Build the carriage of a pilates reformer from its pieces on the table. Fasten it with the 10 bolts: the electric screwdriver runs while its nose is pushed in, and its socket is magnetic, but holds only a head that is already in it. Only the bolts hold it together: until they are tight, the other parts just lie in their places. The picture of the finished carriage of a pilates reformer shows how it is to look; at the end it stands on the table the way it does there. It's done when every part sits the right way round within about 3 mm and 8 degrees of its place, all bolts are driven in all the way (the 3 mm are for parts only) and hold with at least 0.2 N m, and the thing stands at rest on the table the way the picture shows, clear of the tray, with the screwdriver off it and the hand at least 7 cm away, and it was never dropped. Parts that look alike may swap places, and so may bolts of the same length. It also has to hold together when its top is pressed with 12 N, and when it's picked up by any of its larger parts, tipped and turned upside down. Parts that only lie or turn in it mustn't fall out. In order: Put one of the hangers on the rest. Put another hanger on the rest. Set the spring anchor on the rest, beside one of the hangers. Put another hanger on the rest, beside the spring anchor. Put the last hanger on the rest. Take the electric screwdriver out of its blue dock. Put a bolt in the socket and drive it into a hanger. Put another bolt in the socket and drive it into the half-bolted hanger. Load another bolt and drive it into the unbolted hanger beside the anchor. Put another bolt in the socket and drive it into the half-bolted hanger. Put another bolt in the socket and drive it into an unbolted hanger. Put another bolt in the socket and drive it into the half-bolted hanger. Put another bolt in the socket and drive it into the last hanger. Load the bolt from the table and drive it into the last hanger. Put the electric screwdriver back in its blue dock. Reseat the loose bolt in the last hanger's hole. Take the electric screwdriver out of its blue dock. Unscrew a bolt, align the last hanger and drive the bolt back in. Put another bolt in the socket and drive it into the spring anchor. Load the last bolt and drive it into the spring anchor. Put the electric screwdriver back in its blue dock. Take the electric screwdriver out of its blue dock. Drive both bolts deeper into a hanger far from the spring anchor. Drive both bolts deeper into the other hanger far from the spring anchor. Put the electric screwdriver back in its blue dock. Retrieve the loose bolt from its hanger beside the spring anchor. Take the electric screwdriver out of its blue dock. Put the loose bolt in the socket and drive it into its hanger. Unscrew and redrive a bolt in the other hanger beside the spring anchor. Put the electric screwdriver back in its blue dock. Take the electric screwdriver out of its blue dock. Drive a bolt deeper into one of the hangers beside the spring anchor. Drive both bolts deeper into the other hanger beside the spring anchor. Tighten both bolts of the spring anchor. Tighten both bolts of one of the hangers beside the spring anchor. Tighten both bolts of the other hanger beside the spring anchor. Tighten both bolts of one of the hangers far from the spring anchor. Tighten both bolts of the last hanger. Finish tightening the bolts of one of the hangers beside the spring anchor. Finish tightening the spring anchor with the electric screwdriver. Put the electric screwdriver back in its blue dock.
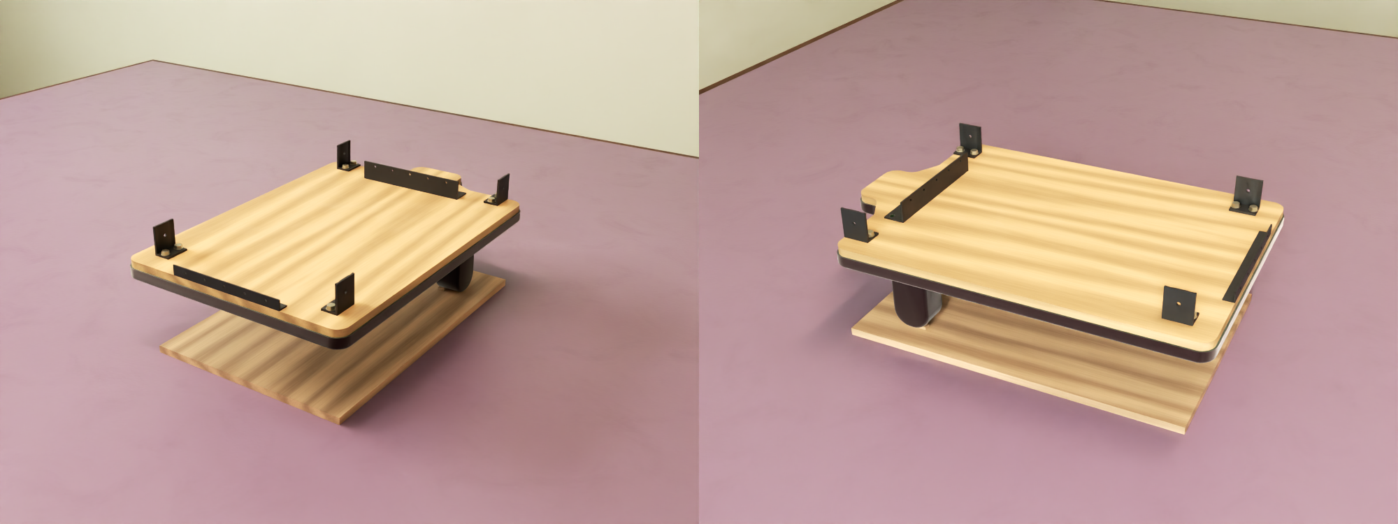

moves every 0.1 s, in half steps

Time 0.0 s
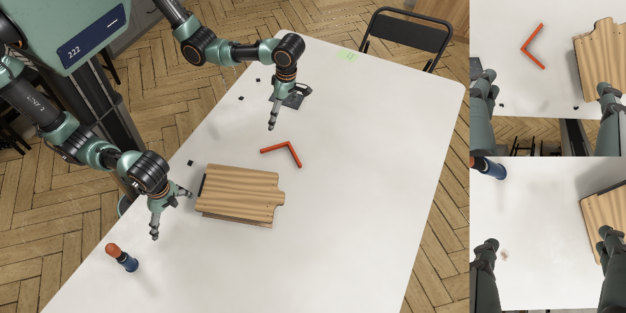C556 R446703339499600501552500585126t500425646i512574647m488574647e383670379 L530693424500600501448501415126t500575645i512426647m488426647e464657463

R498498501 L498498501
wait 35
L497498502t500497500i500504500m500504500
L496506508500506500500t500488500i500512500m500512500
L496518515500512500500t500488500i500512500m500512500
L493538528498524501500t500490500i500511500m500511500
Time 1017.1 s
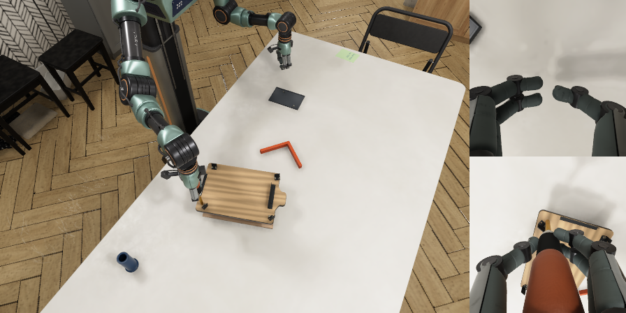C556 R459722368500600503486497599018t500481645i512516646m488518646e414672432 L546762560501600500469500595011t500514630i512486631m488486631e479711602

hold
hold
hold
hold
hold
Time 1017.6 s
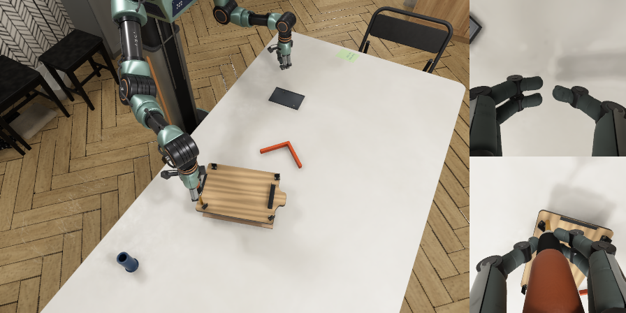C556 R459722368500600503486497599018t500481645i512516646m488518646e414672432 L546762560501600500469500595011t500514630i512486631m488486631e479711602

hold
hold
hold
hold
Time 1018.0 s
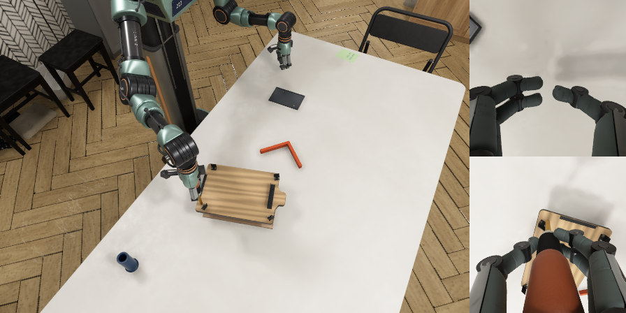C556 R458722368499600503486497599018t500481645i512516646m488518646e414672432 L546762560501600500469500595011t500514630i512486631m488486631e479711602

hold
hold
hold
hold
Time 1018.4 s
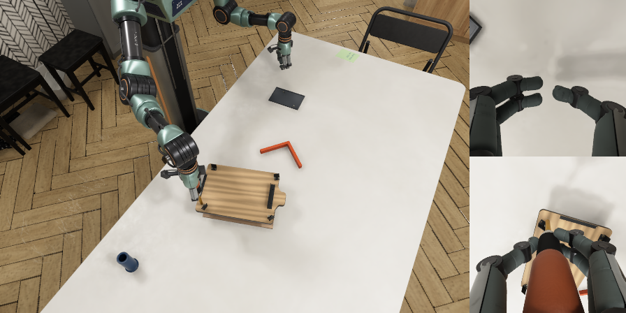C556 R459722368499600503486497599018t500481645i512516646m488518646e415672432 L546762560501600500469500595011t500514630i512486631m488486631e479711602

hold
hold
hold
hold
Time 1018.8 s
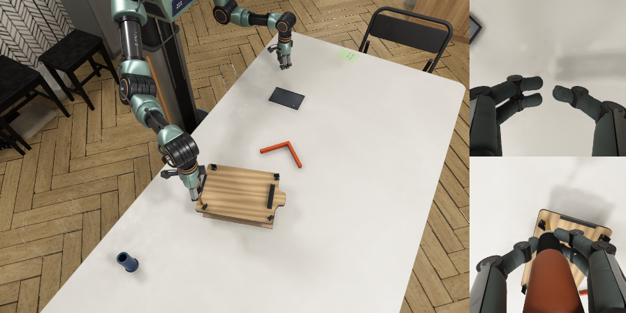C556 R459722368499600503486497599018t500481645i512516646m488518646e415672432 L546762560501600500469500595011t500514630i512486631m488486631e479711602

hold
hold
hold
hold
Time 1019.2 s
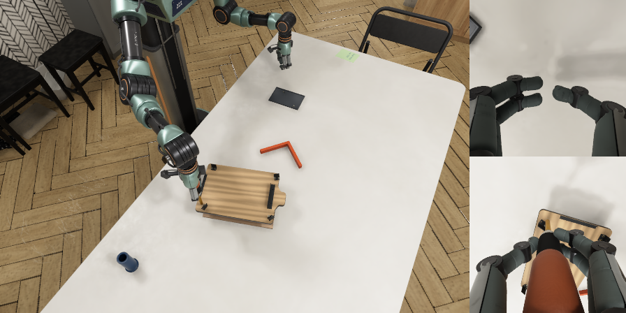C556 R459722368499600503486497599018t500481645i512516646m488518646e415672432 L546762560501600500469500595011t500514630i512486631m488486631e479711602

hold
hold
hold
hold
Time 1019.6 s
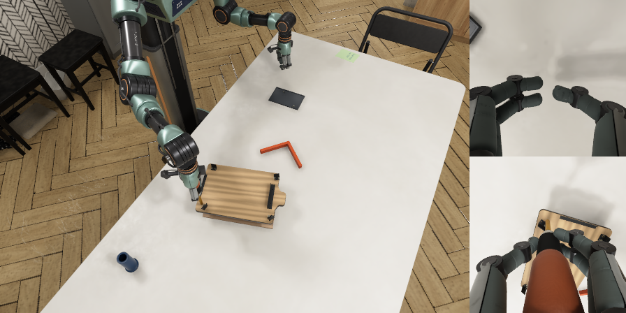C556 R459722368499600503486497599018t500481645i512516646m488518646e415672432 L546762560501600500469500595011t500514630i512486631m488486631e479711602

hold
hold
hold
hold
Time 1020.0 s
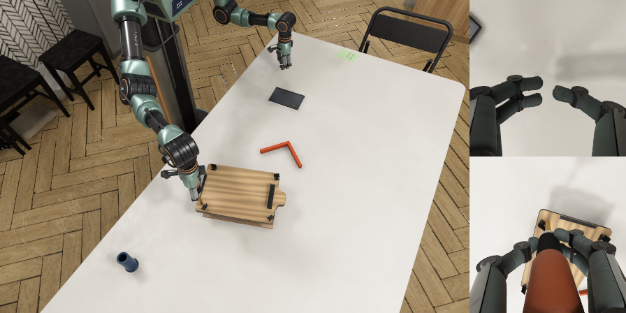C556 R459722368499600503486497599018t500481645i512516646m488518646e415672432 L546762560501600500469500595011t500514630i512486631m488486631e479711602

hold
hold
hold
hold
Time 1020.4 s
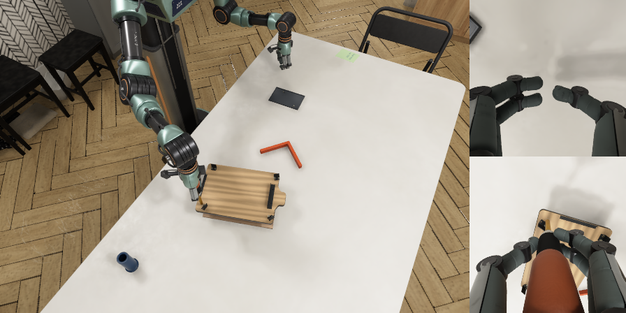C556 R459722368499600503486497599018t500481645i512516646m488518646e415672432 L546762560501600500469500595011t500514630i512486631m488486631e479711602

hold
hold
hold
hold
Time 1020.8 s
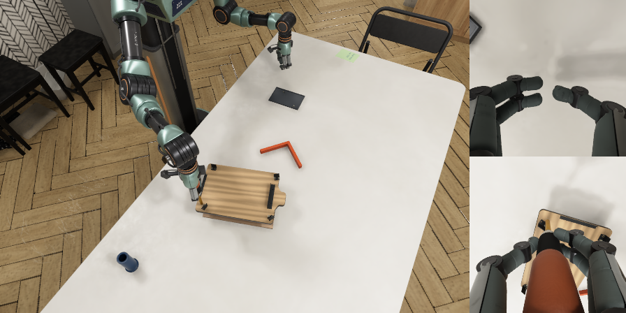C556 R459722368499600503486497599018t500481645i512516646m488518646e415672432 L546762560501600500469500595011t500514630i512486631m488486631e479711602

hold
hold
R500496503
R500498503
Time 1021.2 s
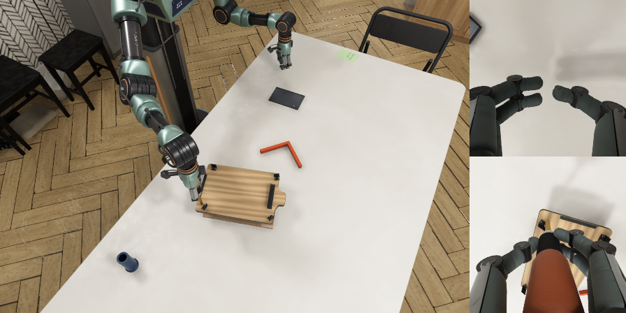C556 R459722368499600503486497599018t500481645i512516646m488518646e415672432 L546762560501600500469500595011t500514630i512486631m488486631e479711602

R500498503
R498498504
R498500504
hold
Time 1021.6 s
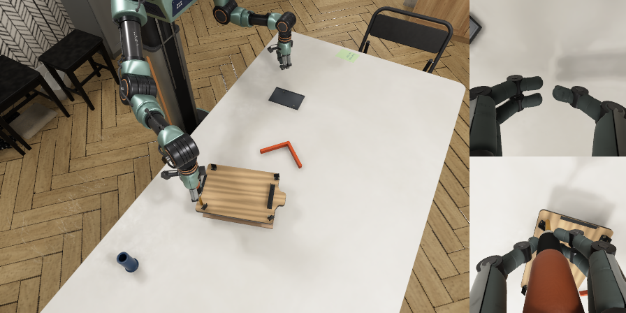C556 R459723367499600503486497599018t500481645i512516646m488518646e415672432 L546762560501600500469500595011t500514630i512486631m488486631e479711602

R501498504
R501498504
hold
R500498503
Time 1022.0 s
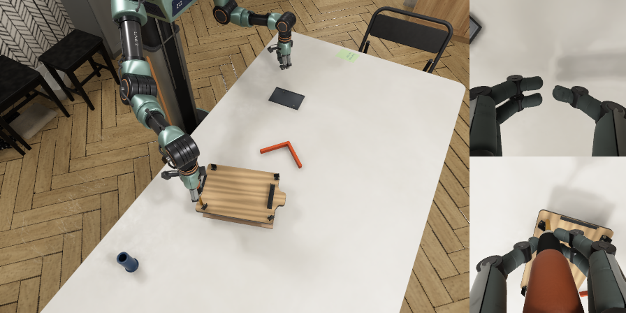C556 R459723368499600503486497599018t500482645i512516646m488518646e415673432 L546762560501600500469500595011t500514630i512486631m488486631e479711602

hold
R498498504
R498496504499502498500
hold
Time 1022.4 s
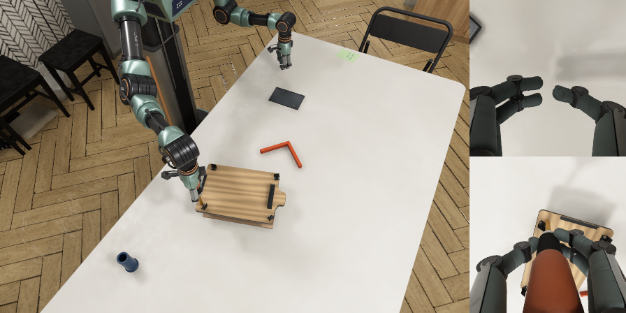C556 R459723368499600503487497599018t500482645i512516646m488518646e415673433 L546762560501600500469500595011t500514630i512486631m488486631e479711602

hold
hold
hold
hold
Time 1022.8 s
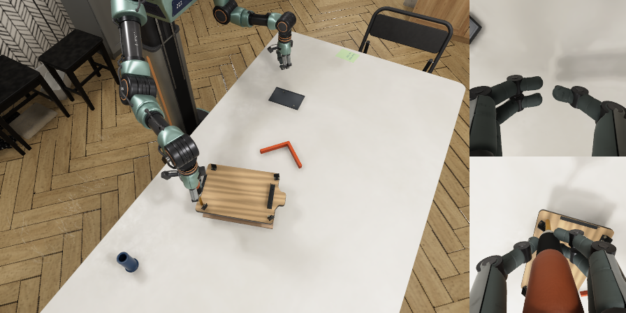C556 R459723368499600503487497599018t500482645i512516646m488518646e414673433 L546762560501600500469500595011t500514630i512486631m488486631e479711602

hold
hold
hold
hold
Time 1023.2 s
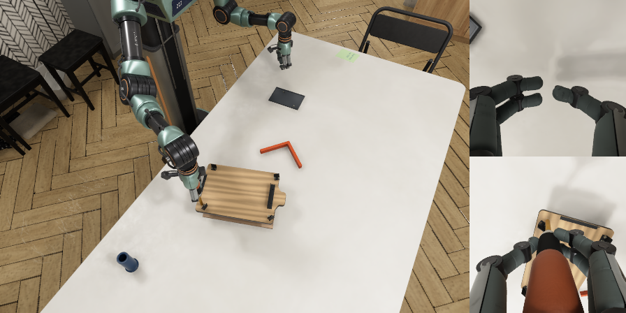C556 R458723368500600503487497599018t500482645i512516646m488518646e414673433 L546762560501600500469500595011t500514630i512486631m488486631e479711602

hold
hold
hold
hold
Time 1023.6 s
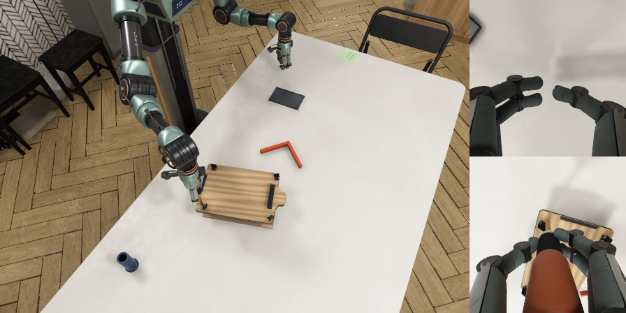C556 R458723368500600503487497599018t500482645i512516646m488518646e414673433 L546762560501600500469500595011t500514630i512486631m488486631e479711602

hold
hold
hold
hold
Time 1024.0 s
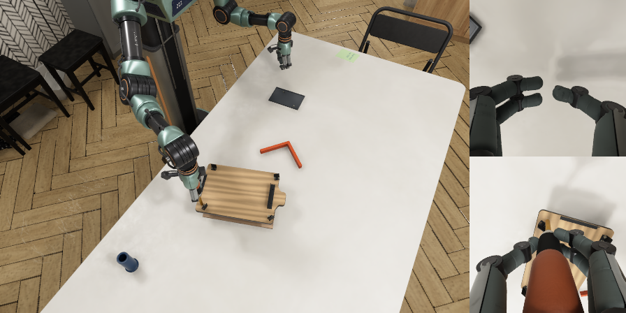C556 R458723368499600503487497599018t500482645i512516646m488518646e414673433 L546762560501600500469500595011t500514630i512486631m488486631e479711602

hold
hold
hold
hold
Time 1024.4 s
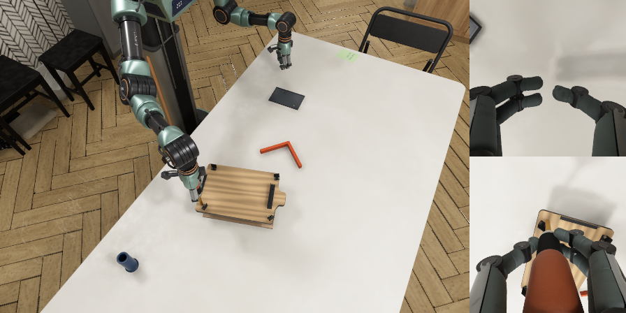C556 R458723368500600503487497599018t500482645i512516646m488518646e414673433 L546762560501600500469500595011t500514630i512486631m488486631e479711602

hold
hold
hold
hold
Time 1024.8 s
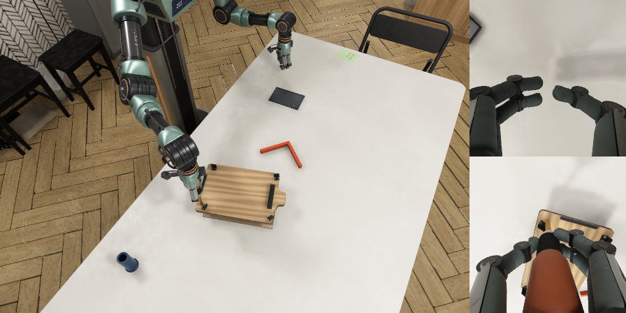C556 R458723368499600503487497599018t500482645i512516646m488518646e414673433 L546762560501600500469500595011t500514630i512486631m488486631e479711602

hold
hold
hold
hold
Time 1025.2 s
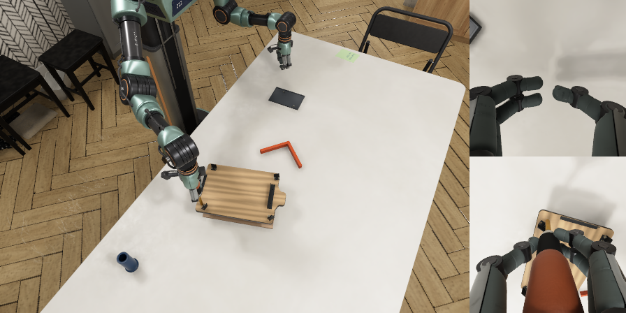C556 R458723368499600503487497599018t500482645i512516646m488518646e414673433 L546762560501600500469500595011t500514630i512486631m488486631e479711602

hold
hold
hold
hold
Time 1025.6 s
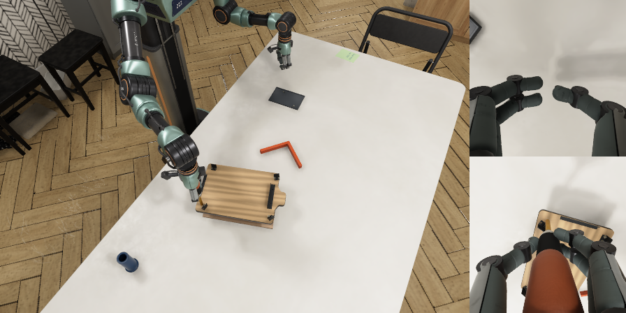C556 R458723368499600503487497599018t500482645i512516646m488518646e414673433 L546762560501600500469500595011t500514630i512486631m488486631e479711602

hold
hold
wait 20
R501496504
R502496506498500501500
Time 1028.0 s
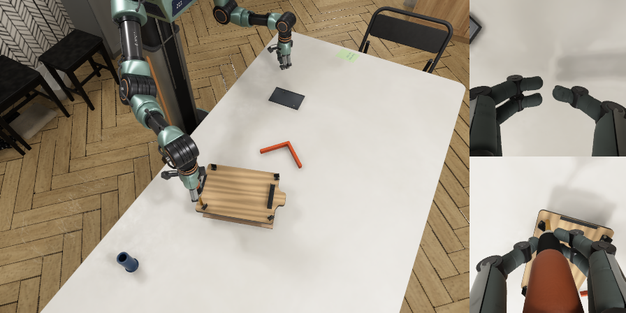C556 R459723368499600503487497599018t500482645i512516646m488518646e414673433 L546762560501600500469500595011t500514630i512486631m488486631e479711602

R502494506497500502500
R503494508495500504500
R503494508494500502500
R503496510494500502500
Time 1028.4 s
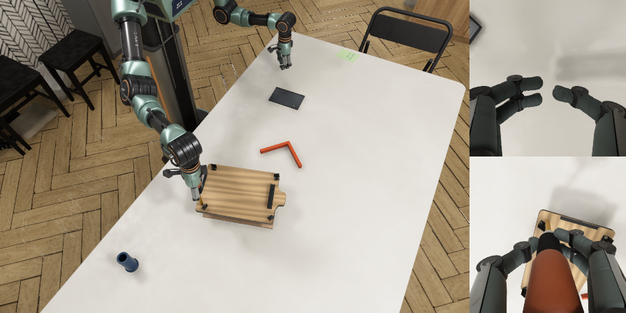C556 R459723368497600500487500599018t500482645i512516646m488518646e414674433 L546762560501600500469500595011t500514630i512486631m488486631e479711602

R502496509494500502500
R502494509494500502500
R503494508
R502494506497500500500
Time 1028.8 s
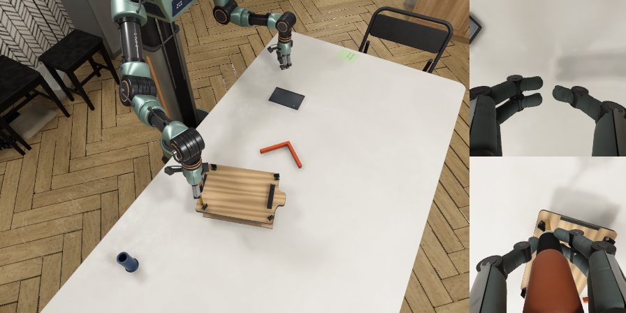C556 R460724369496600496487503599018t500481645i512516646m488518646e413676434 L546762560501600500469500595011t500514630i512486631m488486631e479711602

R499494506497500500500
R499494506
hold
hold
hold
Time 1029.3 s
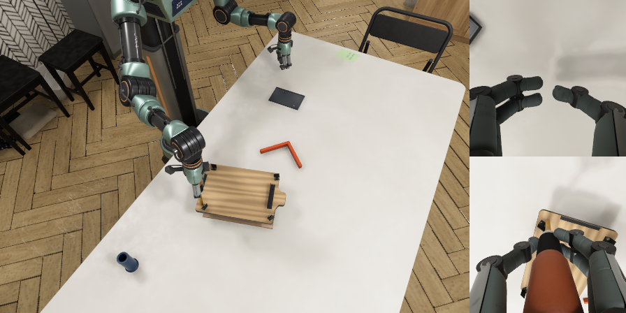C556 R460724370496600495487504599018t500481645i512516646m488518646e413676435 L546762560501600500469500595011t500514630i512486631m488486631e479711602

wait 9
R500494503500506500500
R500494503499512498500
R500492503499508498500
R500492503500496500500
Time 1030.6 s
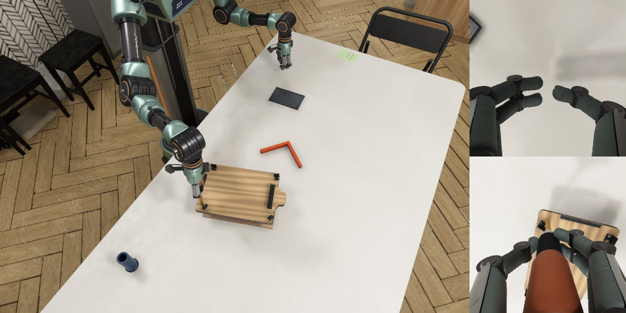C556 R460724370496600495492504600018t500482645i512516646m488518646e413676435 L546762560501600500469500595011t500514630i512486631m488486631e479711602

R500492503500498500500
R498490504499508498500
R498490504499506498500
R500490503500496500500
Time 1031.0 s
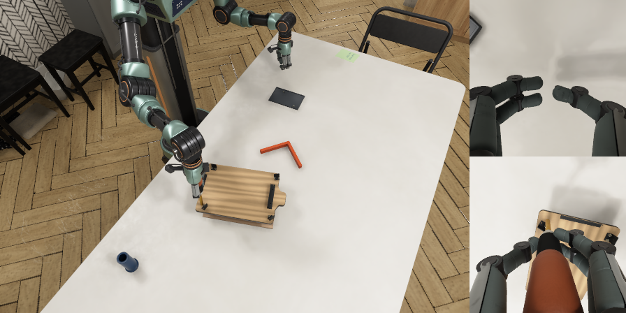C556 R460723370496600496493504600018t500482645i512516646m488518646e413676434 L546762560501600500469500595011t500514630i512486631m488486631e479711602

R500490503500496500500
R500490503500502500500
hold
R501494504500500500500
